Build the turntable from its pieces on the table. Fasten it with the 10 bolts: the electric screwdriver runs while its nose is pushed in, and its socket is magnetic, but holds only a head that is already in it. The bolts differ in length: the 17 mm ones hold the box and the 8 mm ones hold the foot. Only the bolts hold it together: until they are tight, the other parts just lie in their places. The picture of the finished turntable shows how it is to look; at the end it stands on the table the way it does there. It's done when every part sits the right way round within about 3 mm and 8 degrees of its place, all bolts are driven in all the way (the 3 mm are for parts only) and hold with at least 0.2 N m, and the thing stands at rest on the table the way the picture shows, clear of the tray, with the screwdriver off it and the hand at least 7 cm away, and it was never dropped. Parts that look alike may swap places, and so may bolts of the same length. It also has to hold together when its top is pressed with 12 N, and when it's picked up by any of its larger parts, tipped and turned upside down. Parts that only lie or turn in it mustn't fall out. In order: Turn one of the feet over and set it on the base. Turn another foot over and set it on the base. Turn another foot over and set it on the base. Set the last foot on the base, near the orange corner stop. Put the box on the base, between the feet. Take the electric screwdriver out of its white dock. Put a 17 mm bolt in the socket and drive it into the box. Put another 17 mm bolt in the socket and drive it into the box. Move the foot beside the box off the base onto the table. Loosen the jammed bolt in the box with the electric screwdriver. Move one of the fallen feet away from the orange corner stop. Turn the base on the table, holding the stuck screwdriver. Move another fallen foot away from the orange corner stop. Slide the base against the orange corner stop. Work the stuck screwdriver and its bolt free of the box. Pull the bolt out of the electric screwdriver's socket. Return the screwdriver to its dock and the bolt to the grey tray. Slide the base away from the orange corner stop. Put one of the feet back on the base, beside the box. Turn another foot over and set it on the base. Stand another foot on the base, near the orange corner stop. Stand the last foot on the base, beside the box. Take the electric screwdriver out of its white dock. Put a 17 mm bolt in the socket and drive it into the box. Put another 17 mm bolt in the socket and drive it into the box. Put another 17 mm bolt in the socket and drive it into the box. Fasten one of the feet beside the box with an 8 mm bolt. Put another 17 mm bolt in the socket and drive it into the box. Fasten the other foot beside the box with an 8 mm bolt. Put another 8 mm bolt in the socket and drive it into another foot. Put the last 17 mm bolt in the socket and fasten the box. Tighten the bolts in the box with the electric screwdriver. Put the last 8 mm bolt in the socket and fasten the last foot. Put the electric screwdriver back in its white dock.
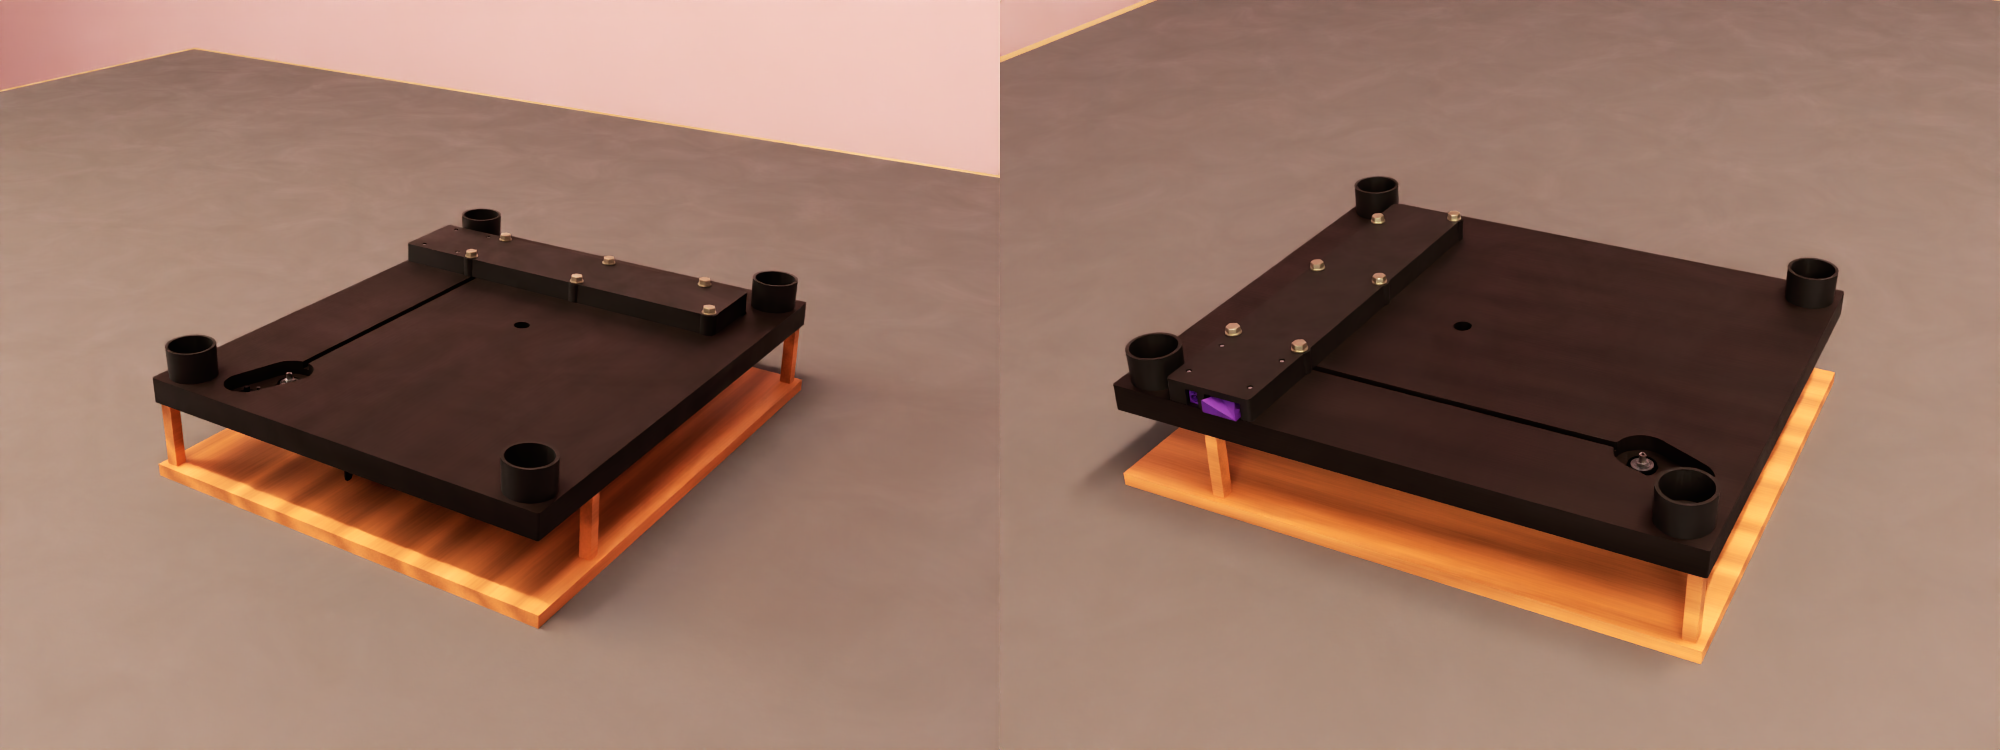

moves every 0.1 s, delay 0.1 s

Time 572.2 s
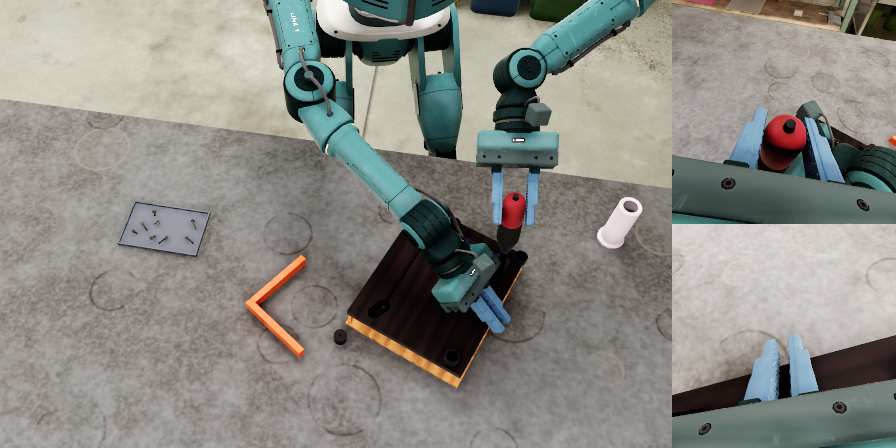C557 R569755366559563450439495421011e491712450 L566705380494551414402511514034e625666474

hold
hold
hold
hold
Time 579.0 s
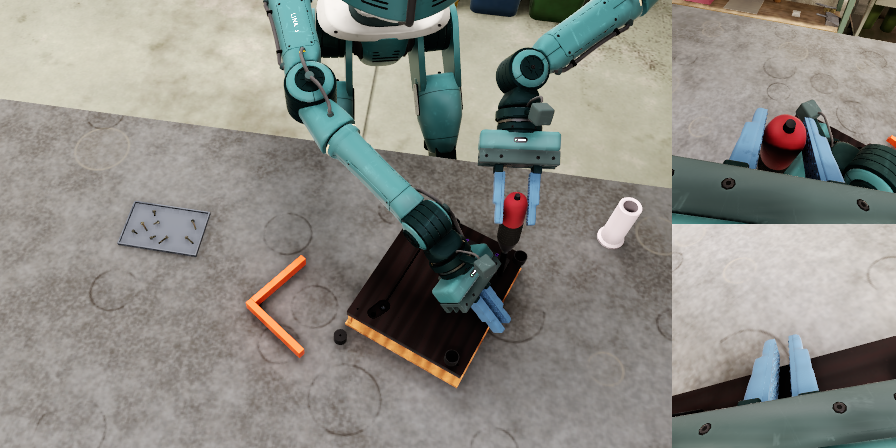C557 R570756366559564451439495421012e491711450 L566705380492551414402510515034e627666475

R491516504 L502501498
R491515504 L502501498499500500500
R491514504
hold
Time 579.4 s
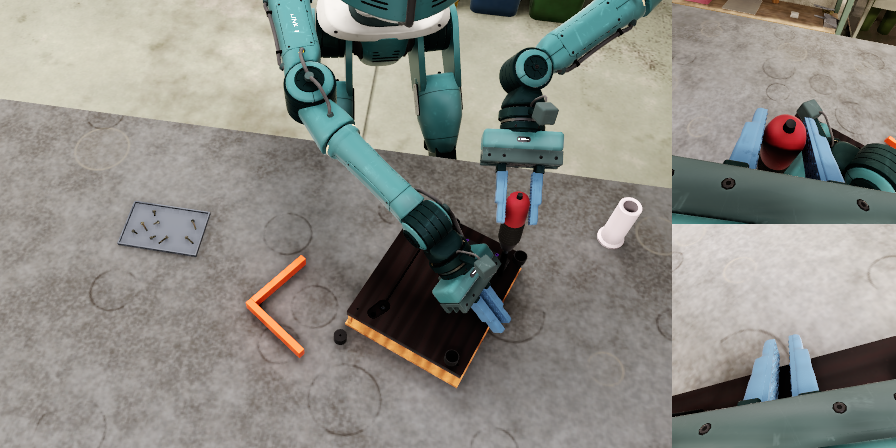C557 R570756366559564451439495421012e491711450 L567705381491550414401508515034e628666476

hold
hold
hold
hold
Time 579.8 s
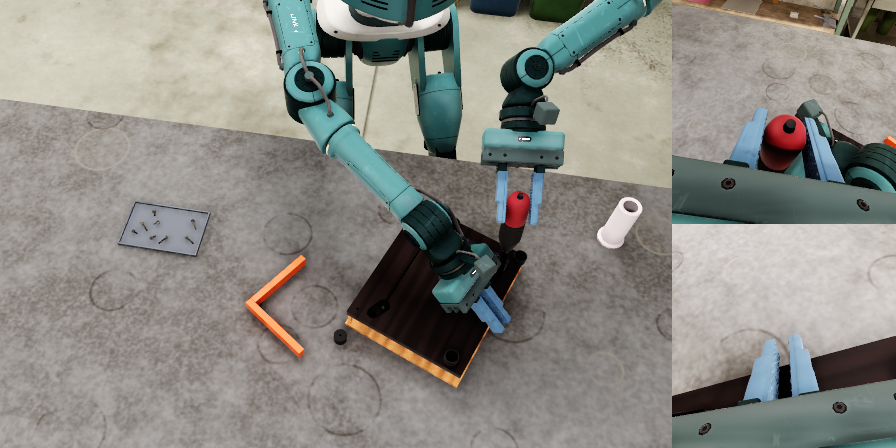C557 R569756366559564451439495421012e491711450 L567705381491550414401508515034e628666476

hold
hold
hold
hold
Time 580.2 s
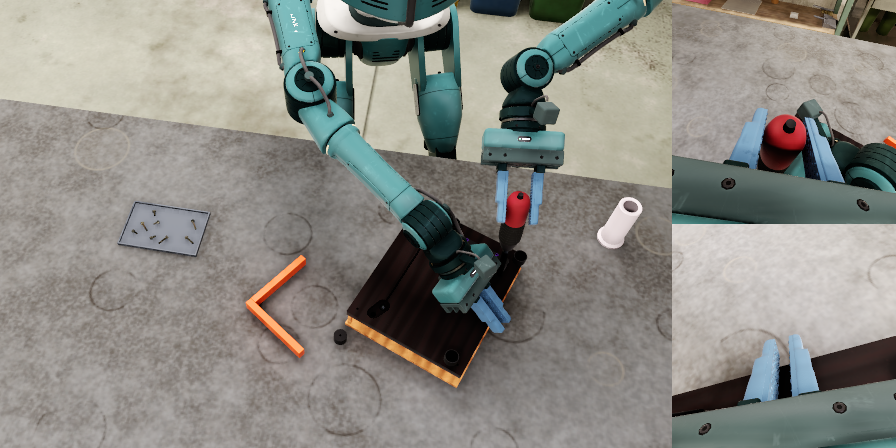C557 R569756366559564451439495421012e491711450 L567705381491550414401508515034e628666476

hold
hold
hold
R492513503
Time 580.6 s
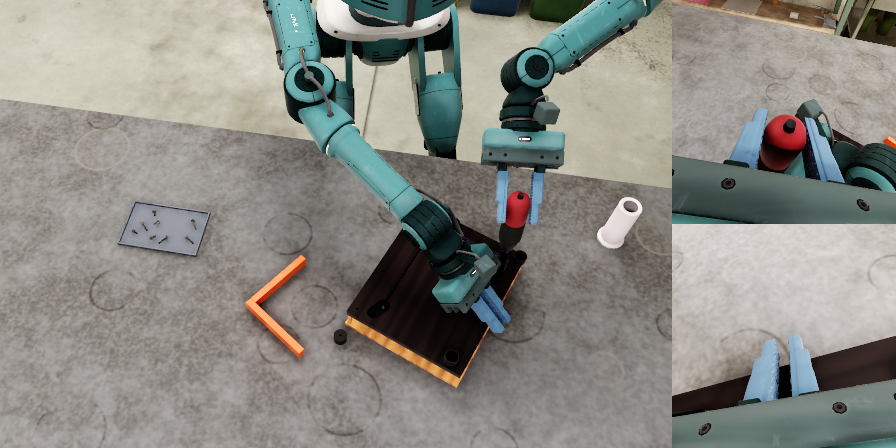C557 R569756366559564451439495421012e491711450 L567705381491550414401508515034e628666476

R492512503 L501501498500500499500
R492511503
R492510503
hold
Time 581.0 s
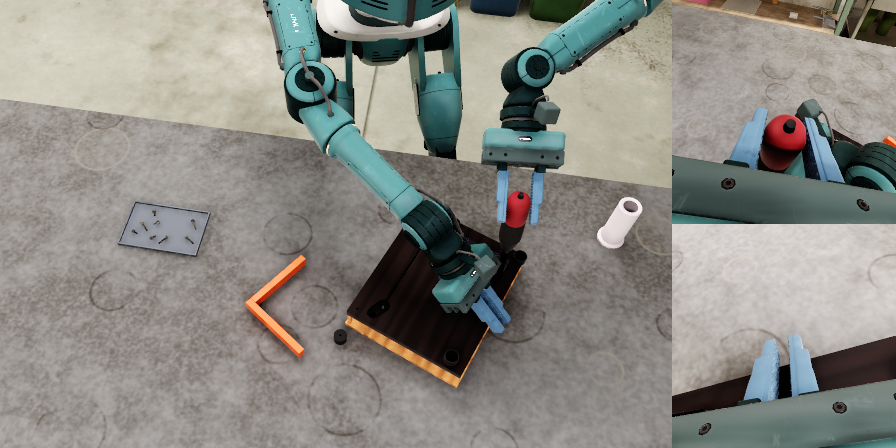C557 R569755367559565451439496421012e491711450 L567705381491550414401508515034e628666476

R492509503
hold
hold
hold
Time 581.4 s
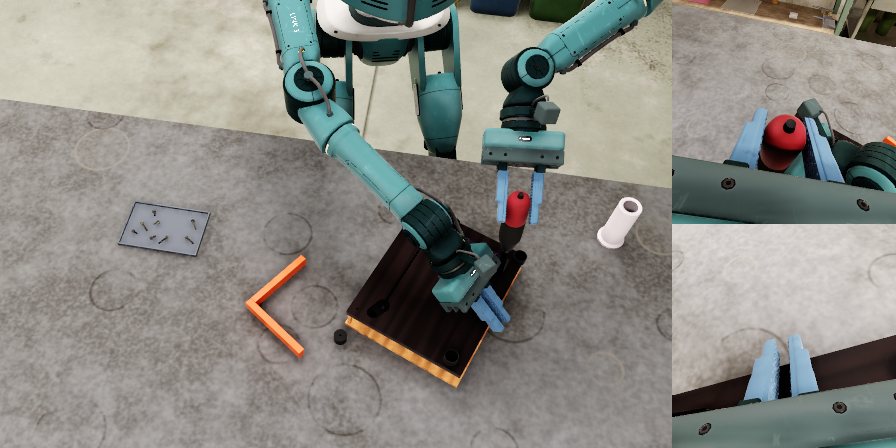C557 R569755367559565452439496421011e491711449 L567705381491550414401508515034e628666476

R493510502
hold
hold
hold
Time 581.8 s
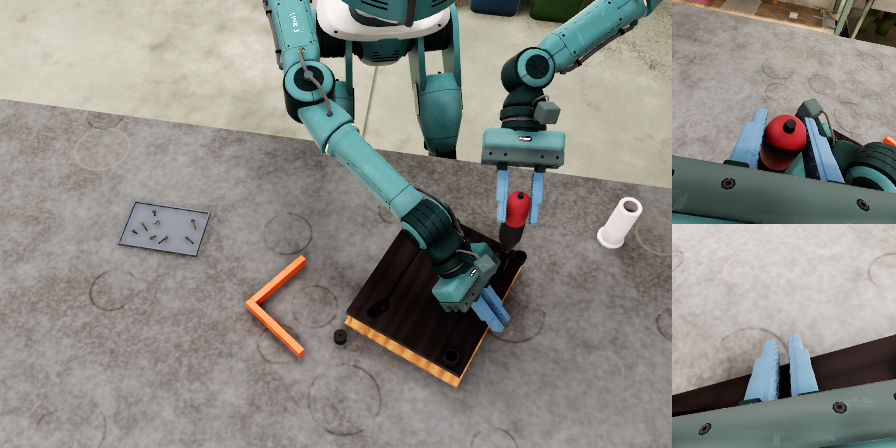C557 R569755367559565452439496421011e491710450 L567705381491550414401507515034e628666476

hold
L501501497500500499500
hold
hold
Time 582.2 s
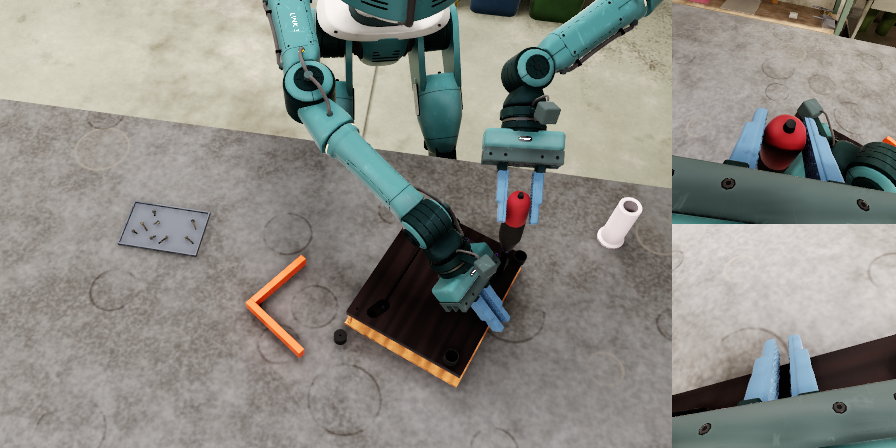C557 R569755367558565452439496421011e491710449 L567705381490550414401507515034e629666476

hold
hold
L501501498
hold
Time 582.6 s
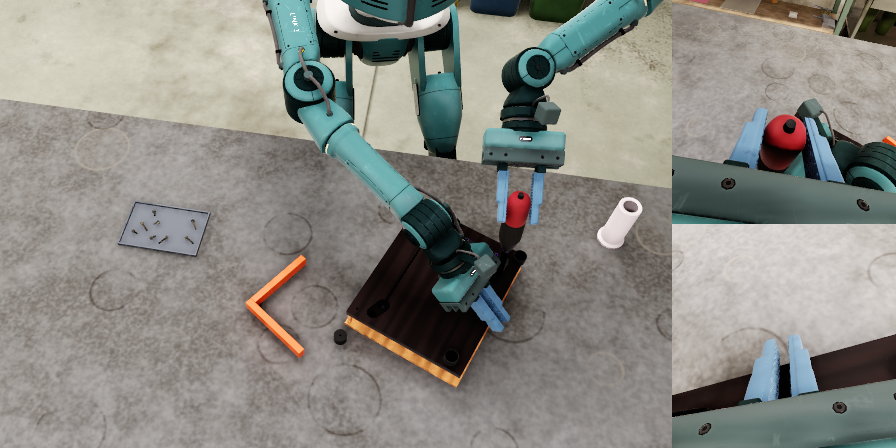C557 R569755367558565452439496421011e490710449 L567705381490550414401507515034e629666476

R493509502
L501500499499500499500
R493508501
L501500499499499500500
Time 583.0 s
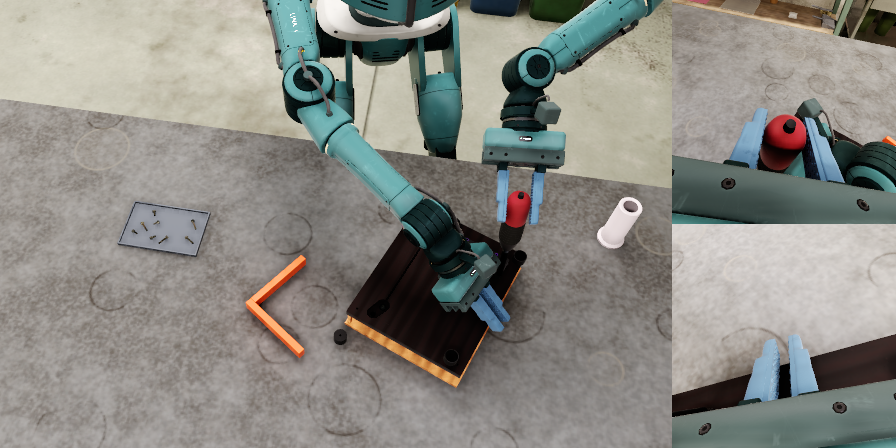C557 R569755367558565452439496421011e490710449 L567705381490550414401507515034e629667476

hold
L500499499
R493507502
hold
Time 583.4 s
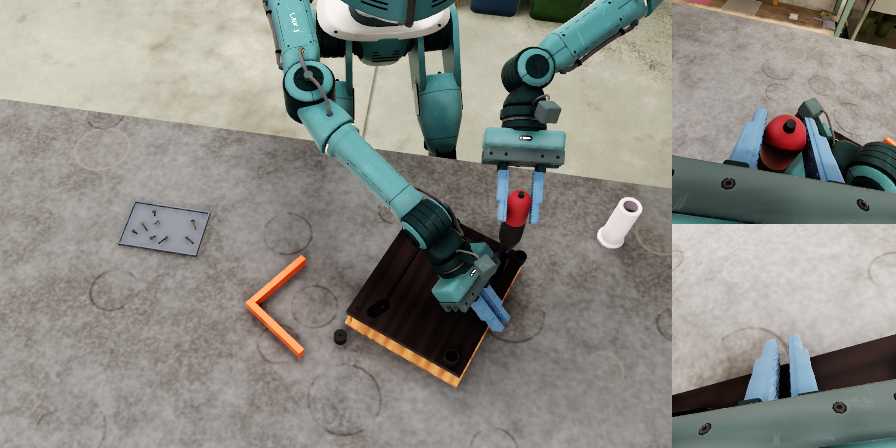C557 R569755367558565452439496421011e490710449 L568705381491549413401507515034e629667476

hold
hold
L500499499
hold
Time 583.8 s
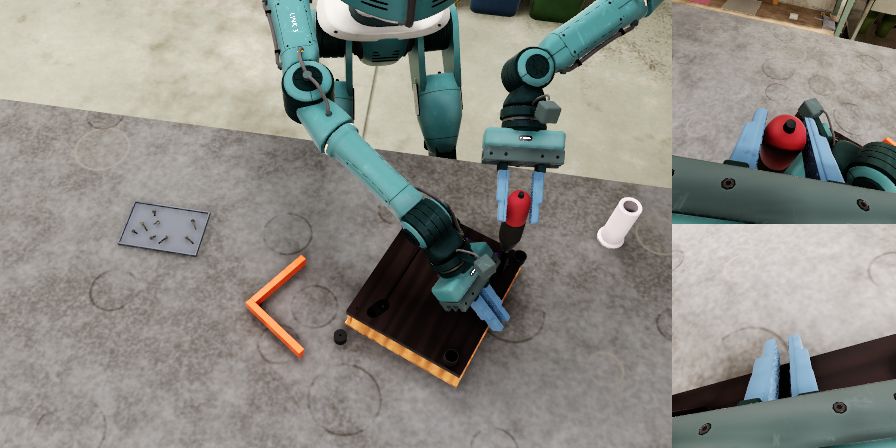C557 R569755367558566452439496421011e490710449 L567705381491549414401507515034e629667476

hold
L500499499499500499500
hold
hold
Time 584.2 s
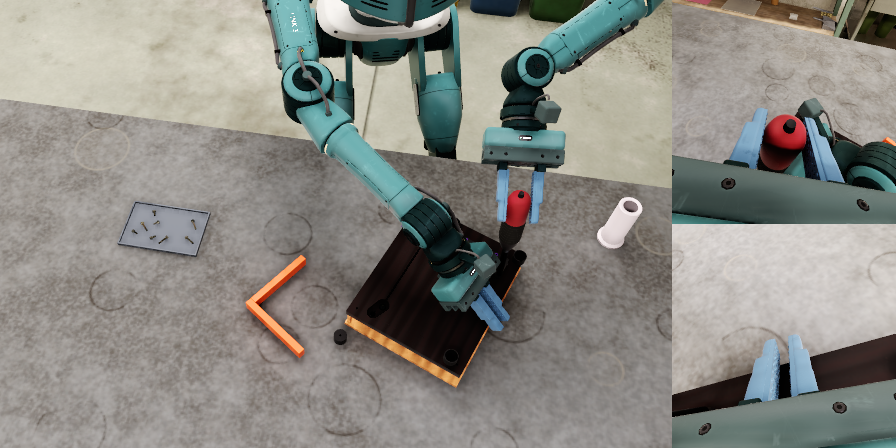C557 R569755367558566452439496421011e490710449 L567705381491549413401507515034e629667476

hold
hold
hold
hold
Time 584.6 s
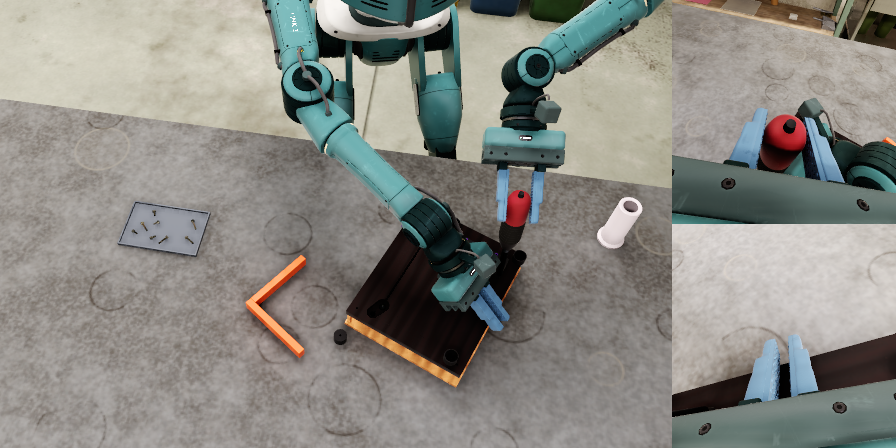C557 R569755367558566452439496421011e490710449 L567705381491549413401507515034e629667476

hold
hold
L499499500498500499500
hold
